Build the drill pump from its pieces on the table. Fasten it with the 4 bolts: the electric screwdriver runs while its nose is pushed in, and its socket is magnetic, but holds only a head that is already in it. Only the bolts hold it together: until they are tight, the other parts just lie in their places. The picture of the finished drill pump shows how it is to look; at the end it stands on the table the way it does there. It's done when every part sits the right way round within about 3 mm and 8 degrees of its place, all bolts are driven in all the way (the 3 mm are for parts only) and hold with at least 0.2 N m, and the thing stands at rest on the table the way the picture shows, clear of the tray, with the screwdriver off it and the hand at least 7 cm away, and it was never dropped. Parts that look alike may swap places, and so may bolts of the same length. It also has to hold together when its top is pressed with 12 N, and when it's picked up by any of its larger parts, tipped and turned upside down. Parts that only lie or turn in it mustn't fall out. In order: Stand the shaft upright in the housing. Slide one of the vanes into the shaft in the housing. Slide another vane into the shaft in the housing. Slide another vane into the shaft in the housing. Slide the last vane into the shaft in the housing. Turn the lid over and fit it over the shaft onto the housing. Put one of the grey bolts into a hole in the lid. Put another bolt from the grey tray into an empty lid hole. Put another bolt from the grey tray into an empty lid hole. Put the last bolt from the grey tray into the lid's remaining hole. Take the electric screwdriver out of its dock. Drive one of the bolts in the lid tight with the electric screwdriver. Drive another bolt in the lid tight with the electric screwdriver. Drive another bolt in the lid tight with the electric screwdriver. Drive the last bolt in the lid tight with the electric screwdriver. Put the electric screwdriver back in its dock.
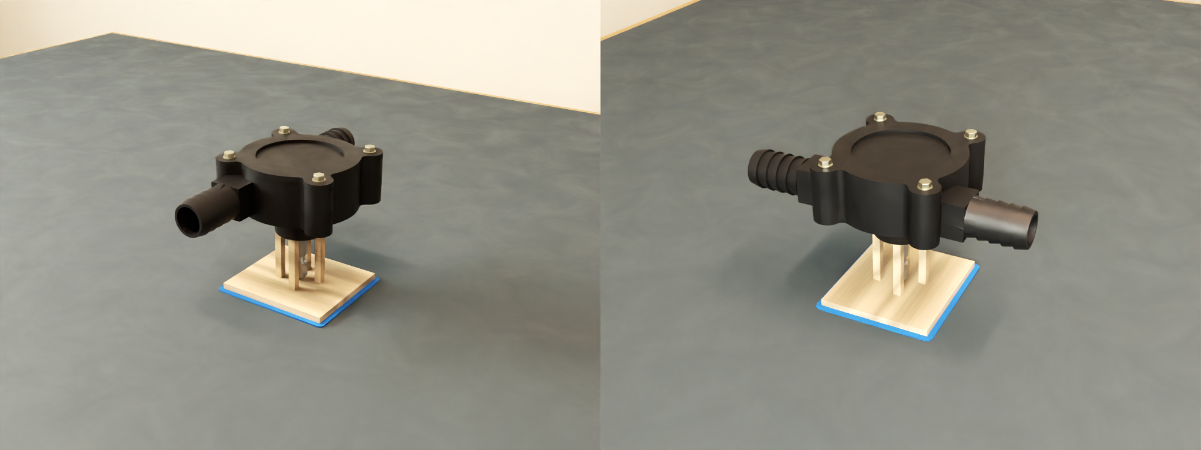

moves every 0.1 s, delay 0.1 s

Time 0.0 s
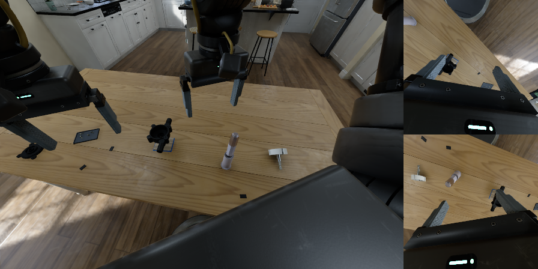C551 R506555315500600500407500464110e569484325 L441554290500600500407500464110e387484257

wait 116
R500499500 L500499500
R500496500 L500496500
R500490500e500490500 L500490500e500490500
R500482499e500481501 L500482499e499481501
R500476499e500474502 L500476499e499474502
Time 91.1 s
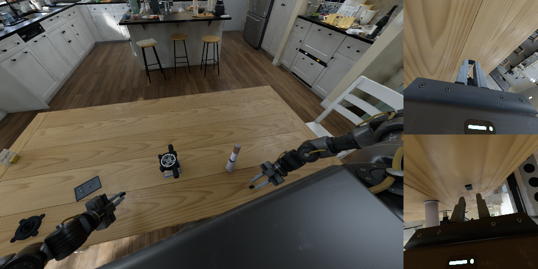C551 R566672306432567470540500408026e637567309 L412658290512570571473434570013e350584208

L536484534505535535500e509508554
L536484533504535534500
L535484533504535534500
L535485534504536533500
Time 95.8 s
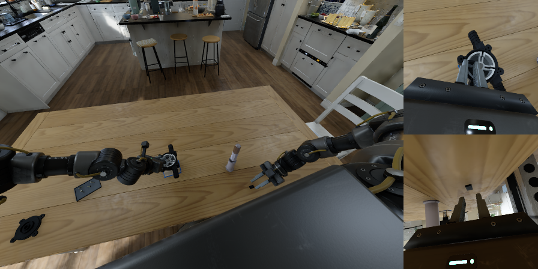C551 R566672306432567470540500408026e637567309 L449652332521575563595500468013e375571279

L498500504500510499500
L499500503500509499500
L499499502500505500500
hold
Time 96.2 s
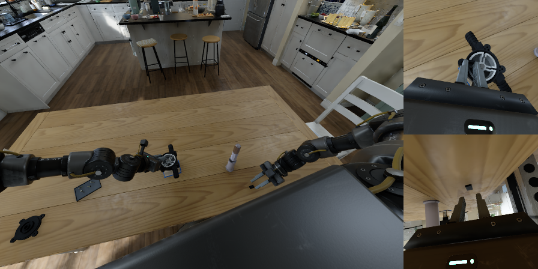C551 R566672306432567470540500408026e637567309 L449652333530574560590500456013e371570276

hold
hold
L500500499500500500533
hold
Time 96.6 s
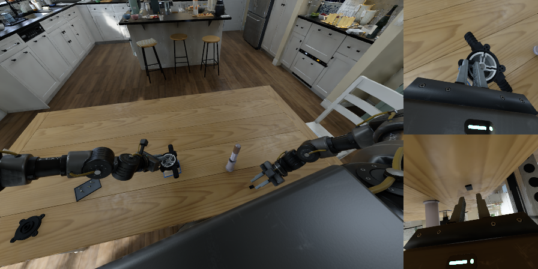C551 R566672306432567470540500408026e637567309 L449652333531574559589500454013e371570276

hold
L500500500
hold
L500500501
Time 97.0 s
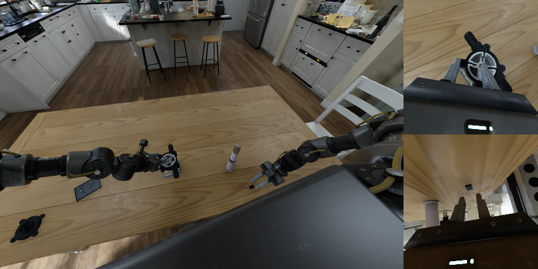C551 R566672306432567470540500408026e637567309 L449652333531574559589500454046e371570276

L499500503
L499500504
L499499505
L500499505
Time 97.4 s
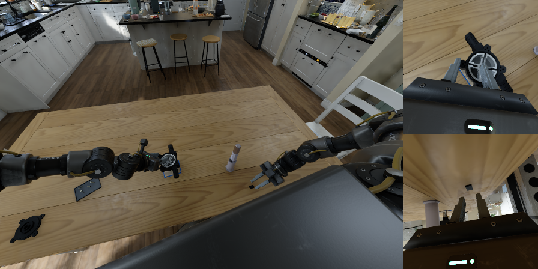C551 R566672306432567470540500408026e637567309 L448652334531574559589500454046e371570276

L499499505
L499500504
L499500505
L500501504
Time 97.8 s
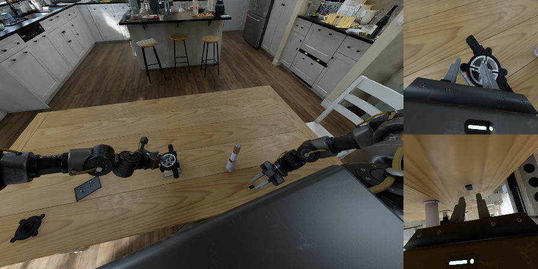C551 R566672306432567470540500408026e637567309 L448651336531574559589500454046e372569277

L500502502e502499502
L500504500
L500504499
L500505499
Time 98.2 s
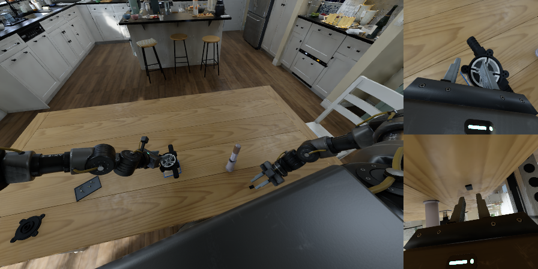C551 R566673306432567470540500408026e637567309 L448652337531574559589500454046e373569277

L500504500
L499503501
L498501501
L497500501
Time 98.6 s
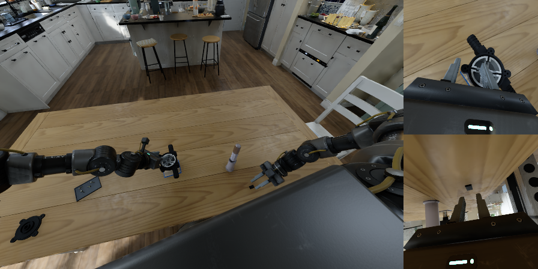C551 R566673306432567470540500408026e637567310 L448654337531574559589500454046e373571277

L496500501
L496500502
L496500502
hold
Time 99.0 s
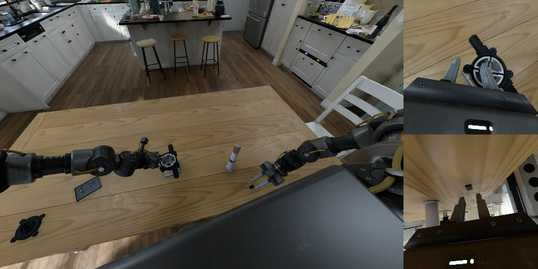C551 R566673306432567470540500408026e637567310 L447654338531574559589500454046e372570277

hold
hold
hold
hold
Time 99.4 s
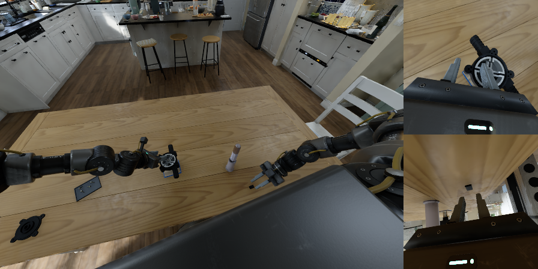C551 R566673306432567470540500408026e637567310 L446654338531574559589500454047e372570276

L500500500
L502500499
L504500498
L504499497
L502497498
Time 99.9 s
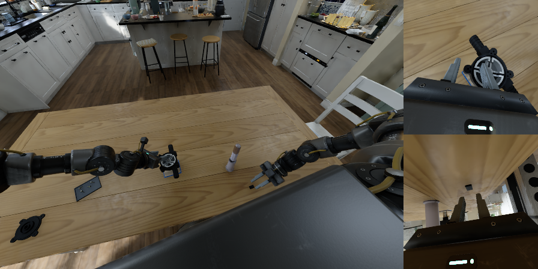C551 R566673306432567470540500408026e637567309 L447654338531574559589500454046e372571277

L500492497
L498487494
L497484486
L497485481
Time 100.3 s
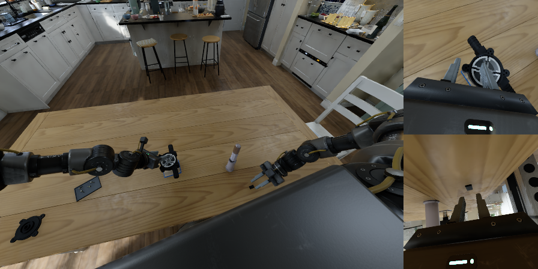C551 R566673306432567470540500408026e637567309 L447651336531574559589500454046e371569276

L499490487
hold
hold
hold
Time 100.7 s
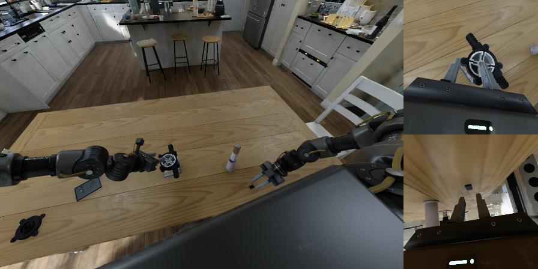C551 R566673306432567470540500408026e637567310 L447647331531574560589500454046e369566274

hold
hold
hold
hold
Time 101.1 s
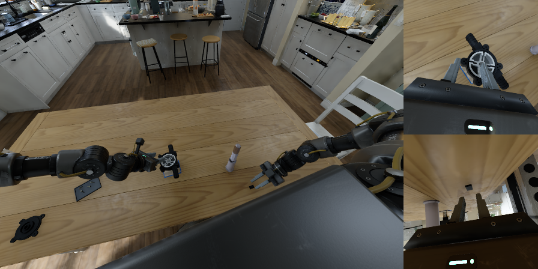C551 R566673306432567470540500408026e637567310 L447647331531574559589500454046e369566274

hold
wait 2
L498500499500500500518
L495500497498498498500
L489501494496495497500e493496494
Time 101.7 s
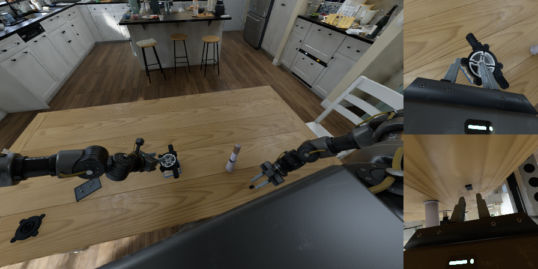C551 R566673306432567470540500408026e637567309 L446647331531575559589500454047e369566274

L480502490494491494500
L471503485491486492500
L462504480488481489500e478492473
L455505477486478488500
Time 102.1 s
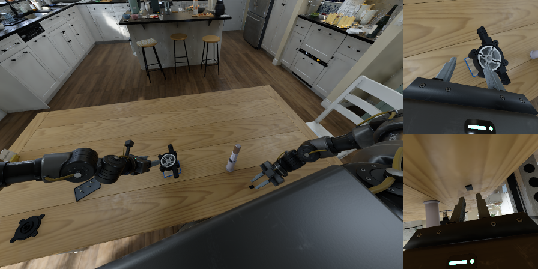C551 R566672306432567470540500408026e637567309 L437648326529578556594487469064e364565268

L450506475485475487500
L449507475485474487500
L449506475485474488500e479489464
L450506475485474489500
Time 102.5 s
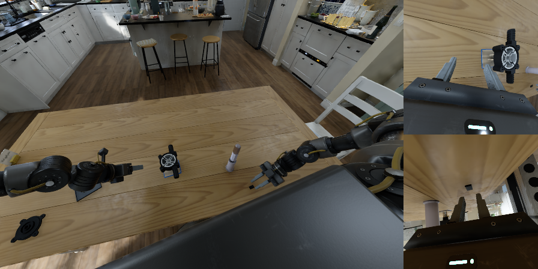C551 R566673306432567470540500408026e637567310 L417651316525583549594467508064e354562254

L450506474485473490500
L449505475486472490500
L449505475487472491500e489491468
Re499499501 L449506475487472491500
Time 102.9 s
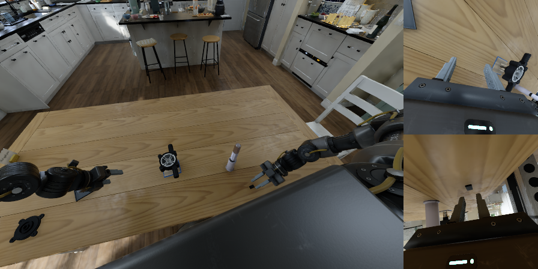C551 R566672306432567470540500408026e637567309 L397652306521589541577459549064e347557239

L451506476487472492500
L451505476487471493500
L450507475487471494500
L448505474488470494500
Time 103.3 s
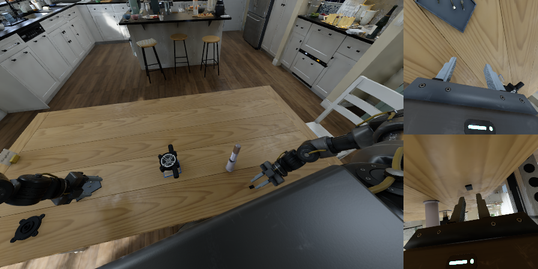C551 R566672306432567470540500408026e637567309 L377655295517593532545464581064e344555228

L449505474489470495500
L450505474489470496500
L450506475489470497500
L450506475489469497500
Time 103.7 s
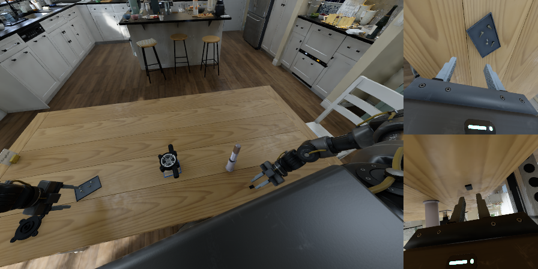C551 R566672306432567470540500408026e637567310 L356657285512597523504476597064e343554219

L450506475490469498500
L450505475491469499500
L450505475491469500500e500500502
L449506475491469500500
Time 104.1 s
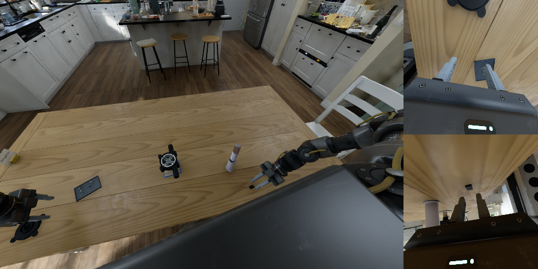C551 R566672306432567470540500408026e637567309 L336659274507599514461490592064e343555215

L450506475491470501500
L453506476492471502500
L460504479494475502500
L468505483495480502500
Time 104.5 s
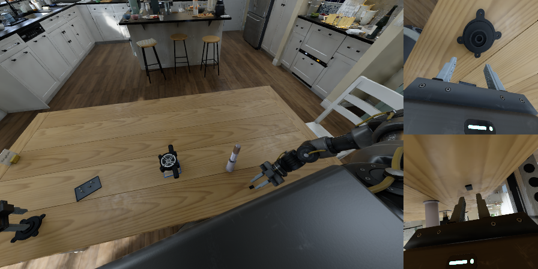C551 R566673306432567470540500408026e637567310 L315662263503600504424500565064e344558219

L477509489497486502500
L486514494498492502500
L493516497499496501500
L498514499
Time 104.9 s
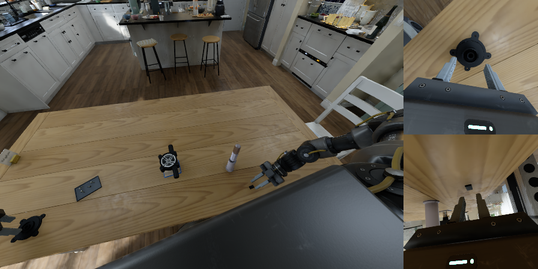C551 R566673306432567470540500408026e637567310 L308666260501600501416500554064e344561223

L500508500
hold
hold
hold
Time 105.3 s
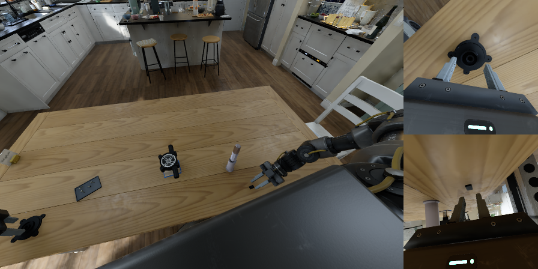C551 R566673306432567470540500408026e637567310 L308669260501600500415500553064e345564225

hold
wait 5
R500502500
R500504500500501500500
R500505500
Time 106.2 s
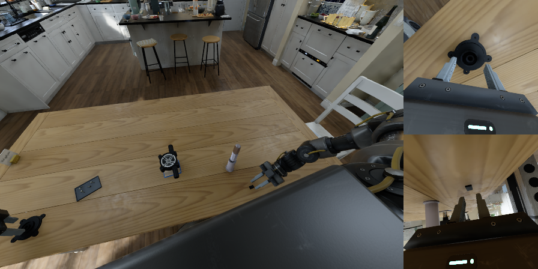C551 R566673306432567470540500408026e637568310 L308669260500600500416500554064e345564225

R501505500
R501504499500501500500
R500504499
R500505500
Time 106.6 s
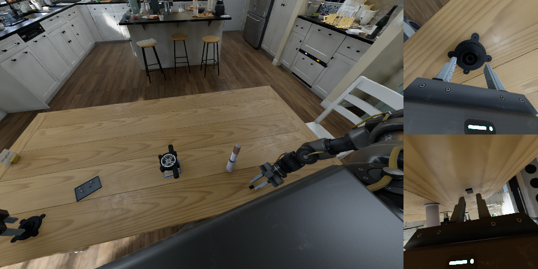C551 R566675306431567471539500408026e636569310 L308669260500600500416500554064e345564224

R500506500
R500506500e500506498
R500505500
R501504500
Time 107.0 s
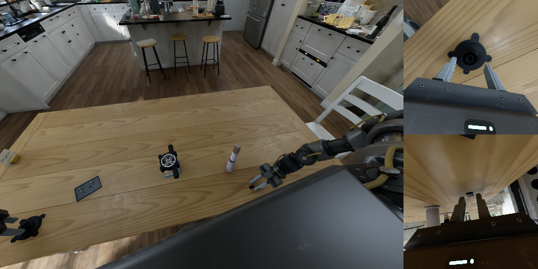C551 R566677306431567471538500408026e635571310 L308669260500600500416500554064e345564224

R500503500
R500503500
R500503500
R500500500
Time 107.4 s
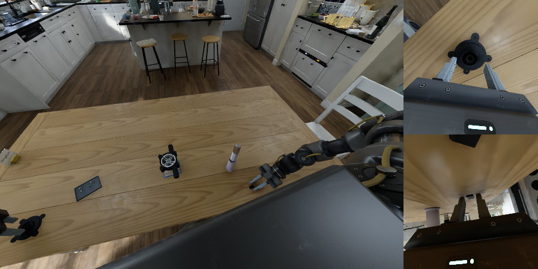C551 R566678306431567471538500408025e635572310 L308669260500600500416500554064e345564225

hold
hold
hold
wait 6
R500500500500500500475
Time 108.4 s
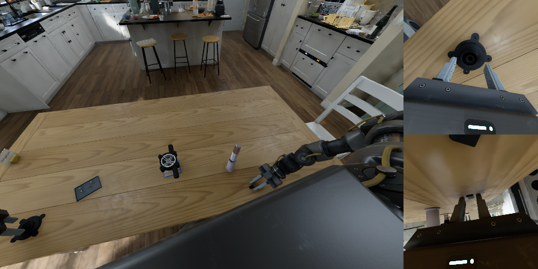C551 R566678306431567471538500408026e635572310 L308669260500600500416500554064e345564224

hold
hold
R501500500
hold
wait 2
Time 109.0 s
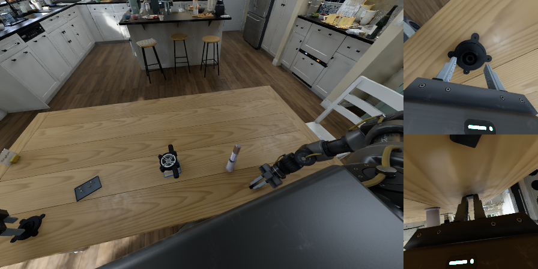C551 R566678306431567471538500408013e635572310 L308669260500600500416500554064e345564224

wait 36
R500499500
R500496500
R500491500
R499485500
R499478500
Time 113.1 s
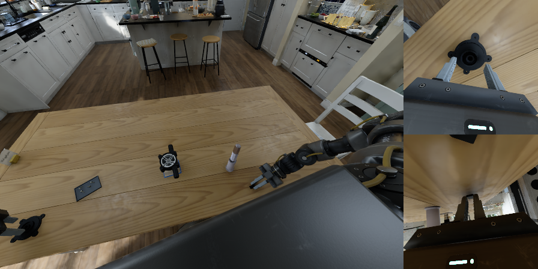C551 R566677306431567471538500408013e636570309 L308669260500600500416500554064e345564224

R500471500
R499464500500499500500
R496458501501496502500
R490454502501492504500
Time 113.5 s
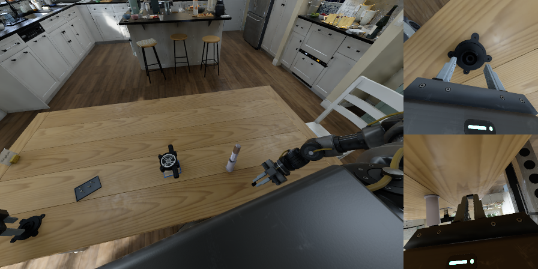C551 R566666306432567471539500408013e641563305 L308669260500600500416500554064e345564224

R482450504501487506500
R474447507502481508500
R467445510503476512500
R462445511504473515500
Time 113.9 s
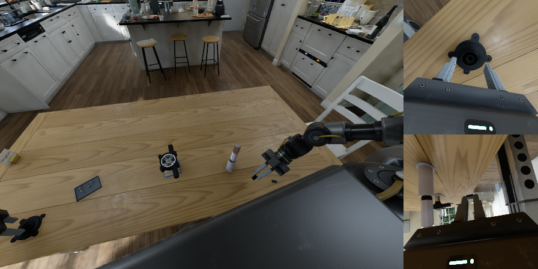C551 R559646308432563462553506415013e642558303 L308669260500600500416500554064e345564225

R459448511505472517500e473498541
R457453511506473519500
R457457512507475520500
R457462511508478520500
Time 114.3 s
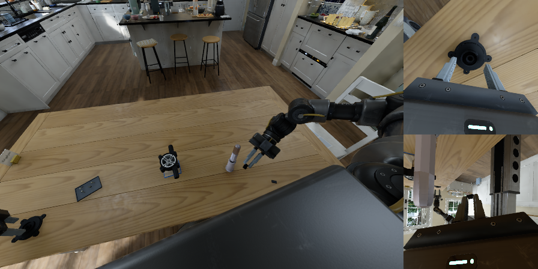C551 R544626312438552442577526441013e633558317 L308670260500600500416500553064e345564225

R458467511510481520500e468495533
R459473510511484520500
R459478510514486520500
R458484510516488519500
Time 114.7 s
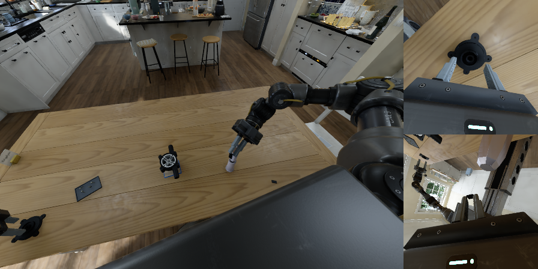C551 R527612316443544431578554469013e620556330 L308670260500600500416500554064e345564225

R458490511519490519500
R458495512521492517500
R459501512524494516500
R459508511527496515500
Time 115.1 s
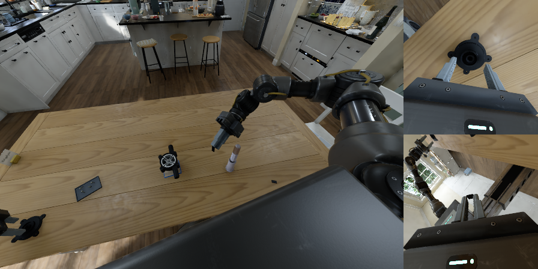C551 R510607321442546433564577498013e608556338 L308670260500600500416500554064e345564225

R459514510530497513500e479499512
R459519510533498511500
R459523510536499509500
R459527511538500506500
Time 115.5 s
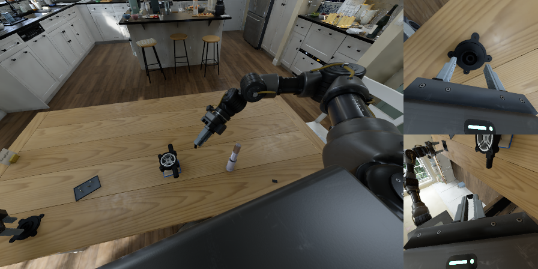C551 R492610325436558451547581534013e598554344 L308667260500600500416500554064e345562224

R459533511539500503500
R459537512541501500500
R460540512542501497500
R463538511540502495500
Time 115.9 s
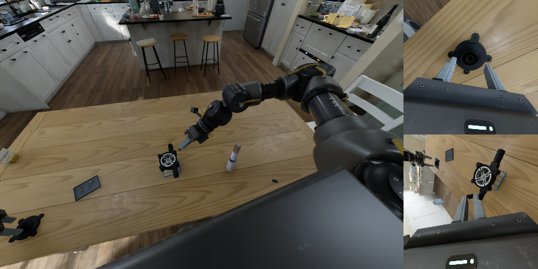C551 R475622329432572485542555573013e582558349 L308667260500600500416500554064e344562224

R468534509535502493500
R475530507528502493500
R484527505520501494500e458515496
R492525503512501496500
